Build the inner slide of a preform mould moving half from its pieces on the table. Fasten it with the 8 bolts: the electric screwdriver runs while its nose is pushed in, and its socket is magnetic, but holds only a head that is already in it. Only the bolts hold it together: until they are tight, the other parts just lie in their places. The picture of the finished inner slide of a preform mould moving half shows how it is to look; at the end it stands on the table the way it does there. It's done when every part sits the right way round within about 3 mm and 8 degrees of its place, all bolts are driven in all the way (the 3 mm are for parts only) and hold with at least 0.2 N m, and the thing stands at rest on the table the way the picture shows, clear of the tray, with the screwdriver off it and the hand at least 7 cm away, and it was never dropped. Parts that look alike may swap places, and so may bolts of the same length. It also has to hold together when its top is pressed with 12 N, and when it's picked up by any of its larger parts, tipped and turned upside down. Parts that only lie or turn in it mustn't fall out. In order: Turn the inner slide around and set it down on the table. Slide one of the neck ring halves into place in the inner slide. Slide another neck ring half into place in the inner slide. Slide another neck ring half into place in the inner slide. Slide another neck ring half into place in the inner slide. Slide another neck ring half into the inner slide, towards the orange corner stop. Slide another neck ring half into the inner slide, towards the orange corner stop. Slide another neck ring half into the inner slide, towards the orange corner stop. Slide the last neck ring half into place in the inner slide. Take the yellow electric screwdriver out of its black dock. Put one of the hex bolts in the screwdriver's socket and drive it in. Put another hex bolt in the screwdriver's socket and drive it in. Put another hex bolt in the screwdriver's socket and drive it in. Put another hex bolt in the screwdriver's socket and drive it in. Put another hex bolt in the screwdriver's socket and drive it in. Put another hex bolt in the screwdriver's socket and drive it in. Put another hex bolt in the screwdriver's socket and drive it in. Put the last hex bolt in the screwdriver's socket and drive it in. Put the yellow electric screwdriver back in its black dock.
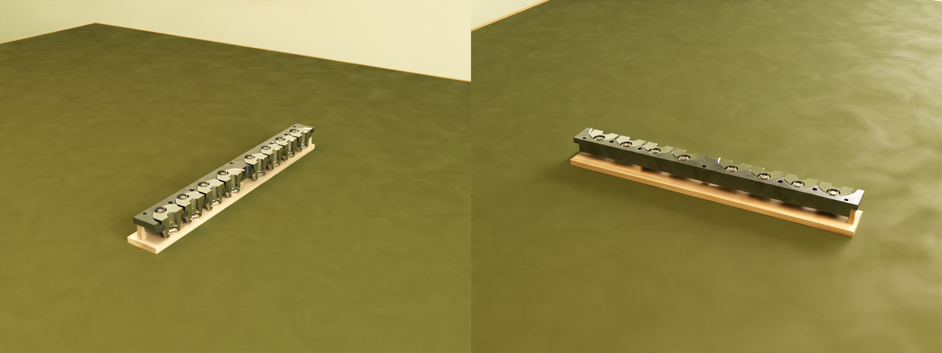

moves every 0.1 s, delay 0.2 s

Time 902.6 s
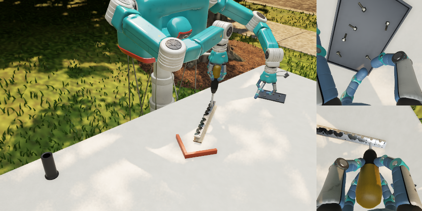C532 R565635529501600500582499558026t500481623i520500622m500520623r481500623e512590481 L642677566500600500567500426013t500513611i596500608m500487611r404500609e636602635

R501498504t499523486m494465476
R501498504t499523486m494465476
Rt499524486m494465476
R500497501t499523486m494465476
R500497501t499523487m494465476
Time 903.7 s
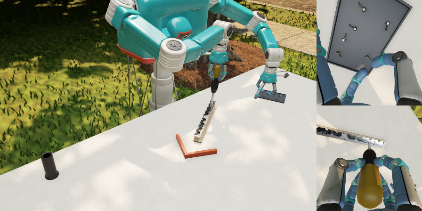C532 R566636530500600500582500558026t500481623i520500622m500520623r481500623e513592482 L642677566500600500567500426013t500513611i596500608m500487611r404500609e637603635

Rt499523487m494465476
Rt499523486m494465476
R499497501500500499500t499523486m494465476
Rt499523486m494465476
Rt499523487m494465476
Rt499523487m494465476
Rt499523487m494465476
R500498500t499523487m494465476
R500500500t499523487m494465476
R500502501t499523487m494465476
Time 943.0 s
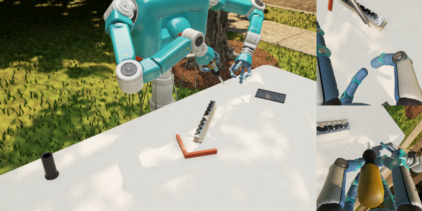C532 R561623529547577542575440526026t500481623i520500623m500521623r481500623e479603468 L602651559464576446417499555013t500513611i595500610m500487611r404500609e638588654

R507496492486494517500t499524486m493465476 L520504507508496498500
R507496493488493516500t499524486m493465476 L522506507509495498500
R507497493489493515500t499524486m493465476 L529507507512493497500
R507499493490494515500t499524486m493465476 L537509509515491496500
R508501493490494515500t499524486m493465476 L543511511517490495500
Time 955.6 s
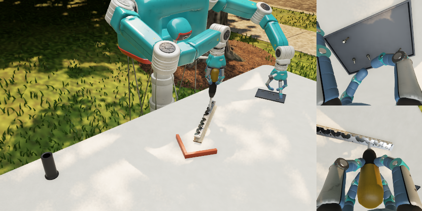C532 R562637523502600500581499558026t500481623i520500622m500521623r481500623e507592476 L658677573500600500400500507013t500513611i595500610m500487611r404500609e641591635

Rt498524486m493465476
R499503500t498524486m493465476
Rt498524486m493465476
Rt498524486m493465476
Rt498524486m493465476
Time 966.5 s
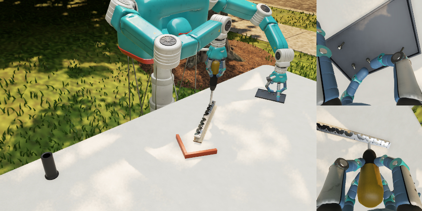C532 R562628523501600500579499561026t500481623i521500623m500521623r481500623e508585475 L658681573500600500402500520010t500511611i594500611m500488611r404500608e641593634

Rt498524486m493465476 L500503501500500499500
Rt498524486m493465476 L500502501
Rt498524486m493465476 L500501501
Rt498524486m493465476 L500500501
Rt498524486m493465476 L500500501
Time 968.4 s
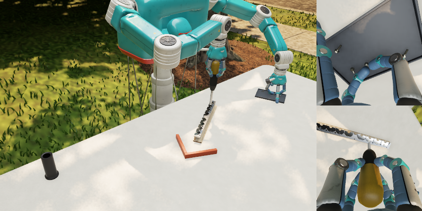C532 R562628523501600500579499561026t500481623i521500623m500521623r481500623e508585475 L658683573500600500402500521000t500507611i594500611m500493611r404500608e640594633

Rt498524486m493465476 Lt500499499i501500499m500503498r502500502
Rt498524486m493465476 Li499500500r505500504
Rt498524486m493465476 Lt500497498i499500501m500504497
Rt498524486m493465476 Lt500496498i498500502m500506497r505500504
Rt498524486m493465476 Li498500502r505500504
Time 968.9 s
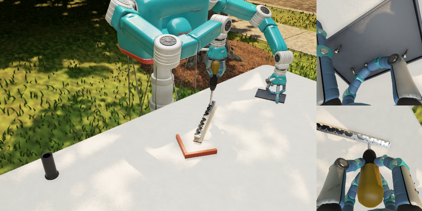C532 R562628523501600500579499561026t500481623i521500623m500521623r481500623e508585475 L658683573500600500402500521000t500505611i591500613m500494611r407500611e640594633

Rt498524486m493465476 Li497500502m500507496r505500504
Rt498524486m493465476 Li496500503r506500504
Rt498524486m493465476 L499495501r506500504
Rt498524486m493465476 L499489501i498500501
Rt498524486m493465476 L500486500t500496497r506500503
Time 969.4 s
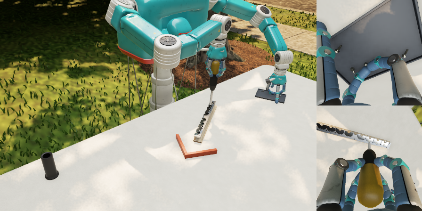C532 R562628523501600500579499561026t500481623i521500623m500521623r481500623e508585475 L658683573500600500402500522000t500505611i587500616m500494611r413500616e640594634

Rt498524486m493465476 L500487500r505500503
Rt498524486m493465476 L499492501i501500499r504500502
Rt498524486m493465476 Lr504500502
Rt498524486m493465476 L500497501
Rt498524486m493465476
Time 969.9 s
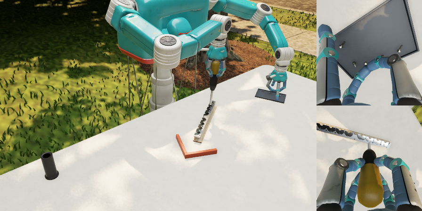C532 R562628523501600500579499561026t500481623i521500623m500521623r481500623e508585475 L658679573500600500402500521000t500505611i582500620m500494611r421500620e641591635

Rt498524486m493465476
Rt498524486m493465476 L499498500
Rt498524486m493465476
Rt498524486m493465476
Rt498524486m493465476
Rt498524486m493465476
Rt498524486m493465476
Rt498524486m493465476
Rt498524486m493465476
Rt498524486m493465476
Rt498524486m493465476
Rt498524486m493465476
Rt498524486m493465476
R499495501t498524486m493465476 L500493501
R499492501t498524486m493465476e501491498 L500485501
R499489501501501499500t498524486m493465476e500486496 L500474501
R498487502502501498500t498524486m493465476 L499467501
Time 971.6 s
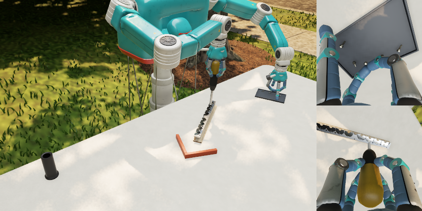C532 R562627523501600500579499561026t500481623i521500623m500521623r481500623e508584475 L658677573500600500402500522000t500505611i581500620m500494611r422500621e641590636

R497486502504503496500t498524486m493465476e493492493 L497466500499501501500
R497485503506505493500t498524486m493465476 L492471499498501502500
R496486504509506490500t498524486m493465476 L485480496496502503500
R494488506511506489500t498524486m493465476r533501478 L477488494494504504500
R493491506513508488500t498524486m493465476 L467493492491506506500
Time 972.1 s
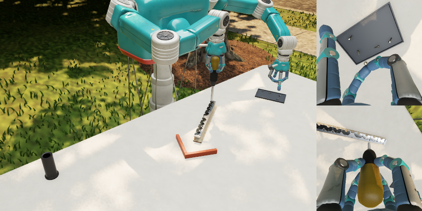C532 R562621524510599507582488556026t500481623i521500623m500521623r481500623e503582471 L656662572499600497403499523000t500505611i581500620m500494611r422500621e642582640

R493493506514509486500t498524486m493465476 L458496489488507507500
R493494506516509486500t498524486i471501482m493465476r533501477 L453498488486508507500
R493495506517508487500t498524486i471501482m493465476r533501477 L451499487485508507500
R494497506517508488500t498524486m493465476 L451499486484508508500
R495499507516508488500t498524486m493465476r533501478 L452499487484508508500
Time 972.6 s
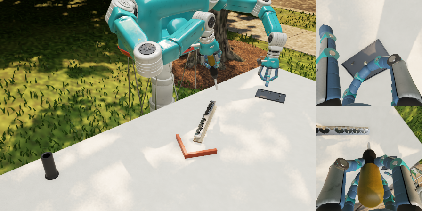C532 R559618527536589529582455535026t500481623i521500623m500521623r481500623e486594466 L635660566486597478407495535000t500505611i581500620m500494611r422500621e641584646

R497500506514506489500t498524486m493465476r533501478 L453498487484508506500
R499500505512505491500t498524486m493465476r533501478 L454499487485507505500
R502501505510504493500t498524486m493465476 L457499488486506505500
R503502504508503495500t498524486m493465476 L461498489487505505500
R504501503505501497500t498524486m493465476r533501478 L467496492489504504500e496512500
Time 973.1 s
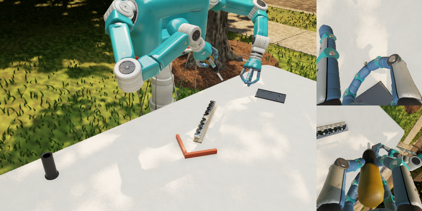C532 R558619531556570545574434511026t500481623i521500623m500521623r481500623e472607468 L609660558471584455413496550000t500505611i581500620m500494611r422500621e638592649

R505501502t498524486m493465476 L473496494492504503500
R505501502501500499500t498524486m493465476r533501478 L479495496495502501500
R504501502t498524486m493465476r533501478 L483494499497501501500
R503500501t498524486m493465476r533501478 L486493500
R503500500t498524486m493465476r533501478 L490494501499500500500
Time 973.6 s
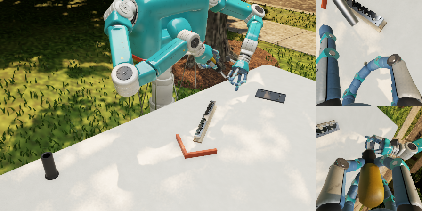C532 R561620532559564549572430505026t500481623i521500623m500521623r481500623e472610470 L594659554463575445417500555000t500505611i581500620m500494611r422500621e637598649

R502499500t498524486m493465476r533501478 L494496501
Rt498524486m493465476r533501478
Rt498524486m493465476r533501478 L499498500
Rt498524486m493465476r533501478
Rt498524486m493465476r533501478
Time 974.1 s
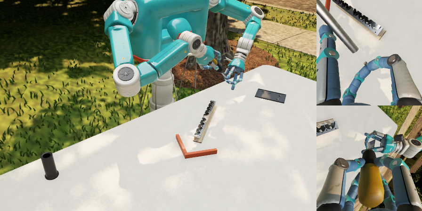C532 R562621532559564549572430505026t500481623i521500623m500521623r481500623e473611470 L591657554463574444417500556000t500505611i582500620m500494611r422500621e636599649

Rt498524486m493465476r533501478
Rt498524486m493465476r533501478
Rt498524486m493465476r533501478
Rt498524486m493465476r533501478
Rt498524486m493465476r533501478
Rt498524486m493465476r533501478
Rt498524486i471501483m493465476r533501478
Rt498524486i471501483m493465476r533501478
Rt498524486m493465476r533501478
Rt498524486i471501482m493465476r534501477
Rt498524486i471501482m493465476r534501477
Rt498524486i471501482m493465476r533501477
Rt498524486i471501482m493465476r533501478
Rt498524486i471501482m493465476r533501478
Rt498524486i471501482m493465476r533501477
Rt498524486i471501482m493465476r534501477
Rt498524486i471501482m493465476r533501477
Rt498524486i471501482m493465476r533501478
Rt498524486i471501482m493465476r533501478
Rt498524486i471501482m493465476
R500501501t498524486i471501482m493465476r533501477
R501505501t498524486i471501482m493465476r533501477 L499498500
R501507500500501499500t498524486i471501482m493465476 L499497500
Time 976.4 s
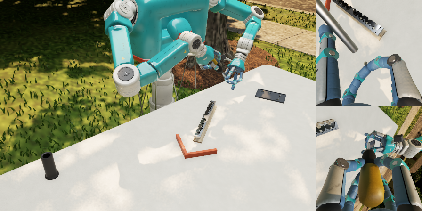C532 R562622532559564549572430505026t500481623i521500623m500521623r481500623e473611470 L591657554463574444417500556000t500505611i582500619m500494611r422500621e636599649

R501507500t498524486i471501482m493465476r533501478
R501504501t498524486i471501482m493465476r533501478 L499497500
R501501501t498524486i471501482m493465476 L499497500
R502500501t498524486i471501482m493465476r533501477
R502500501t498524486i471501482m493465476r533501477 L499498500
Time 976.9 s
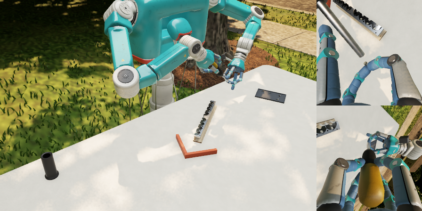C532 R563626532560564548571430505026t500481623i521500623m500521623r481500623e472613472 L590657554463574444417500556000t500505611i582500619m500494611r422500621e636599648

R501499502t498524486i471501482m493465476 L498497500
R501499501t498524486i471501482m493465476r533501478
Rt498524486i471501482m493465476r533501478 L499497500
Rt498524486i471501482m493465476r533501478
R499498501t498524486i471501482m493465476r533501477
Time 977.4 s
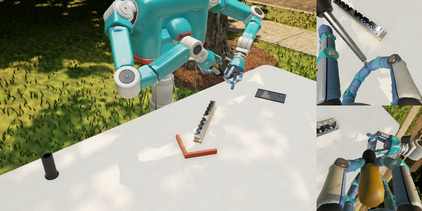C532 R564627532560564548571430505026t500481623i521500623m500521623r481500623e473614472 L590656554463574444417500556000t500505611i582500619m500494611r422500621e636599648

Rt498524486i471501482m493465476r533501477
Rt498524486i471501482m493465476r533501478
Rt498524486i471501482m493465476r533501478
Rt498524486i471501482m493465476r533501478
Rt498524486i471501482m493465476
Rt498524486i471501482m493465476
Rt498524486i471501482m493465476
Rt498524486i471501482m493465476
Rt498524486i471501482m493465476
Rt498524486i471501482m493465476
Rt498524486i471501482m493465476r533501478
Rt498524486i471501482m493465476r533501478
Rt498524486i471501482m493465476r533501478
Rt498524486i471501482m493465476r533501478 Lt500494495i504500497m500509493r499500500
Rt498524486i471501482m493465476r533501478 L499499500t500490491i505500497m500515486r498500499
Rt498524486i471501482m493465476r533501478 L498499500t500486487i504500497m500521480r499500499
Rt498524486i471501482m493465476r533501478 L498497501i503500498m500521479r501500500
Rt498524486i471501482m493465476r533501478 Lt500486487r502500501
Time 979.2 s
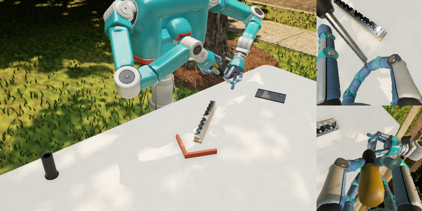C532 R564627532560564548571430505026t500481623i521500623m500521623r481500623e473614472 L590656553463574444417500556000t500505611i584500618m500494611r421500620e636599648

Rt498524486i471501482m493465476r533501478 L499497500i501500499r503500501
Rt498524486i471501482m493465476r533501478 L498497499
Rt498524486i471501482m493465476r533501478 L498497500r502500501
Rt498524486i471501482m493465476r533501478 L497498501
Rt498524486i471501482m493465476r533501478
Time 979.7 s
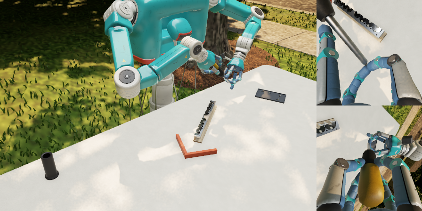C532 R564627532560564548571430505026t500481623i521500623m500521623r481500623e473614472 L589656553463574444417500556000t500505611i581500620m500494611r424500621e636599648

Rt498524486i471501482m493465476r533501478 L498498502
R500497500498498498500t498524486i471501482m493465476r533501478
R500497500496496497500t498524486i471501482m493465476r533501478
R500498500495495496500t498524486i471501481m493465476r534501477
R500498501495495496500t498524486i471501481m493465476r534501477
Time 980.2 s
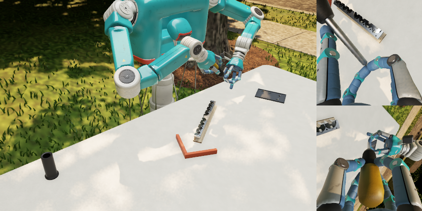C532 R564627532560564548570429509026t500481623i521500623m500521623r481500623e473613472 L588656554463574444417500556000t500505611i581500620m500494611r424500622e636599648

R500497500495495496500t498524486i471501482m493465476r533501478
R499497500496495496500t498524486i471501482m493465476r533501478
R499497500496495496500t498524486i471501482m493465476r533501478 L499498500
R499497501496495496500t498524486i471501482m493465476r534501477 L500498500
Rt498524486i471501482m493465476r534501477
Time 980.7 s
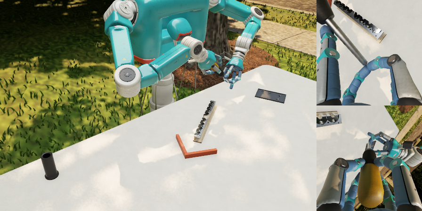C532 R564627532560564548563425522026t500481623i521500622m500521623r481500623e473611471 L588656554463574444417500556000t500505611i581500620m500494611r424500622e636599648

R500498501499499499500t498524486i471501482m493465476r533501478
Rt498524486i471501482m493465476r533501478
R499497500t498524486i471501482m493465476r533501478 L499498500
Rt498524486i471501482m493465476r534501477
Rt498524486i471501482m493465476r534501477
Rt498524486i471501482m493465476r533501478
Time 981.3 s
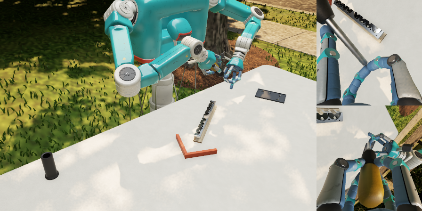C532 R564627532560564548561425525026t500481623i521500622m500521623r481500623e473611470 L588656554463574444417500556000t500505611i581500620m500494611r424500622e636599648

Rt498524486i471501482m493465476r533501478
Rt498524486i471501482m493465476r533501478
Rt498524486i471501482m493465476r534501477 Lt500488489m500519482
Rt498524486i471501482m493465476r534501477 Lt500495496i502500499m500509494
Rt498524486i471501482m493465476r533501478 L499499500t500501500i501500500m500499500
Rt498524486i471501482m493465476r533501478 Lt500502500m500498500
Rt498524486i471501482m493465476r533501478 Lt500504500m500496500
Rt498524486i471501482m493465476r534501477 Lt500504500m500495500
Rt498524486i471501482m493465476r534501477 Lt500506500i506500496m500494500r491500496
Rt498524486i471501482m493465476r533501478 Lt500505500i509500494r486500492
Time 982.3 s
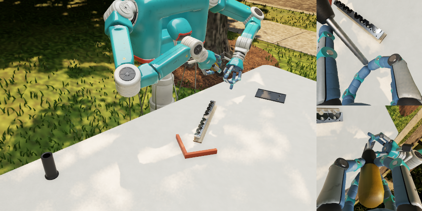C532 R564627532560564548561425525026t500481623i521500622m500521623r481500623e473611470 L588656553463574444417500556002t500507611i581500620m500492611r424500622e636600648

Rt498524486i471501482m493465476r533501478 Lr484500490
Rt498524486i471501482m493465476r533501478 Li507500495r488500491
Rt498524486i471501482m493465476r534501477 Li505500496r491500493
Rt498524486i471501482m493465476r534501477
Rt498524486i471501482m493465476r534501477 Li504500497
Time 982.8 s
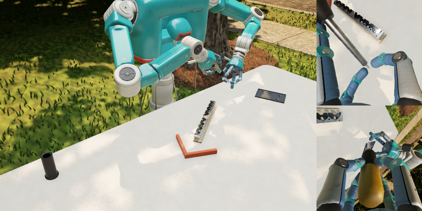C532 R564627532560564548561425525026t500481623i521500622m500521623r481500623e473611470 L588656553463574444417500556012t500513611i590500614m500487611r408500612e636600648

Rt498524486i471501482m493465476r533501478
Rt498524486i471501482m493465476r533501478 Lr499500499
Rt498524486i471501482m493465476r533501477 Li504500496
Rt498524486i471501482m493465476r534501477 Li502500498
Rt498524486i471501482m493465476r534501477 Li502500498
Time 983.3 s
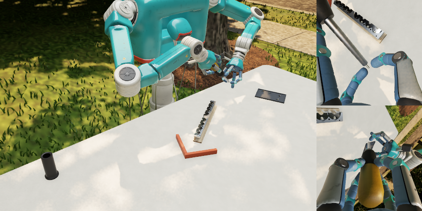C532 R564627532560564548561425525026t500481623i521500622m500521623r481500623e473611470 L588656553463574444417500555013t500513611i593500611m500487611r404500609e636600648

Rt498524486i471501482m493465476r533501477 Li504500497
Rt498524486i471501482m493465476r533501478 Li502500498
Rt498524486i471501482m493465476r533501478
Rt498524486i471501482m493465476r534501477
Rt498524486i471501482m493465476r534501477
Rt498524486i471501482m493465476r533501477
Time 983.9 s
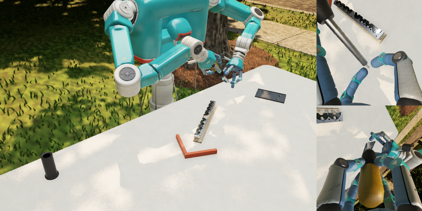C532 R564627532560564548561425525026t500481623i521500622m500521623r481500623e473611470 L588656553463574444417500556013t500513611i596500608m500487611r404500608e636600648

Rt498524486i471501482m493465476r533501478
Rt498524486i471501482m493465476r533501478
Rt498524486i471501482m493465476r534501477
Rt498524486i471501482m493465476r534501477
Rt498524486i471501482m493465476r533501477
Rt498524486i471501482m493465476r533501478
Rt498524486i471501482m493465476r533501478
Rt498524486i471501482m493465476r534501477
Rt498524486i471501482m493465476r534501477
Rt498524486i471501482m493465476r533501477
Rt498524486i471501482m493465476r533501478
Rt498524486i471501482m493465476r533501478
Rt498524486i471501482m493465476r534501477
Rt498524486i471501482m493465476r534501477
Rt498524486i471501482m493465476r533501477
Rt498524486i471501482m493465476r533501478
Rt498524486i471501482m493465476r533501478
Rt498524486i471501482m493465476r534501477
Rt498524486i471501482m493465476r534501477
